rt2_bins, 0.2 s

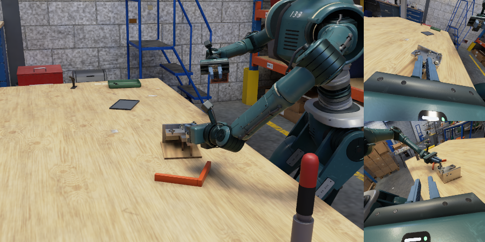R 342 -112 958, 9 98 -16, 99 -10 -10, 20. L 464 193 858, 41 -90 -16, -91 -42 0, 11. Base. Camera 585 1378 1267, -7 -95 -31, -100 7 1

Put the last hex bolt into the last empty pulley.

0 128 128 128 128 128 128 210 128 128 126 128 128 128 241 128 128 128
